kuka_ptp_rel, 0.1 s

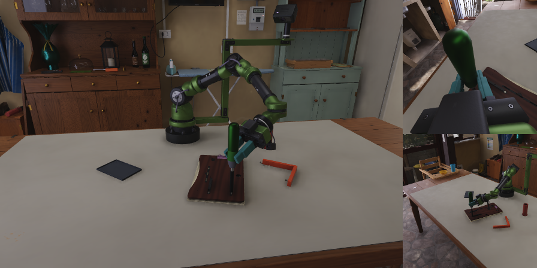R joints -56 57 -44 73 -48 73 82, 545 109 154, 42 -76 -50, -87 -49 1, 33. Camera 1257 -93 507, -92 14 -36, 15 99 0

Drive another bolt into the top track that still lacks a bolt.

PTP_REL {A1 0.02, A2 0.09, A3 0.03, A4 0.01, A5 0.03, A6 -0.07, A7 0.11}
GRIP(0.0)
